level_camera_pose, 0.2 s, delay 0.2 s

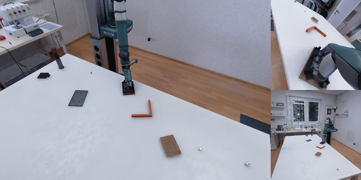R -22 768 808, 14 99 1, 5 0 -100, 1, tips 17 34 106, 19 56 108, 7 43 68. Base. Camera 780, 1 71 70, 100 -2 0
R494692452514599501505500400001t500500500i500500500m500500500 B500500500

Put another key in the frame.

R494692452513599501505500400008t500495501i499505500
